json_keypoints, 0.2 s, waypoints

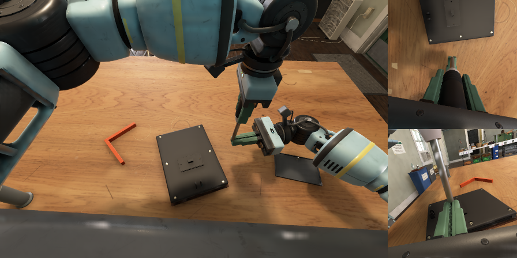R 453 -109 130, -18 98 -9, 98 18 0, 2. L 452 -98 260, 0 0 -100, 100 1 0, 31. Base. Head 3 54. Camera 181 4 556, 59 3 -81, 5 -100 0
{"right": {"points": [475.0, -226.2, 140.4, 442.5, -110.6, 129.9, 464.4, -106.6, 129.8]}, "left": {"points": [451.8, -98.3, 380.0, 477.1, -97.6, 260.0, 426.4, -98.1, 260.0]}, "base": [0.0, 0.0, 0.000], "head": [0.051, 0.941]}

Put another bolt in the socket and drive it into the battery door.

{"right": {"points": [474.8, -226.1, 141.1, 441.1, -110.7, 131.3, 465.1, -106.3, 131.2]}, "left": {"points": [451.3, -98.5, 377.2, 461.7, -97.8, 257.2, 441.0, -98.0, 257.2]}, "base": [0.1, -0.1, 0.000]}
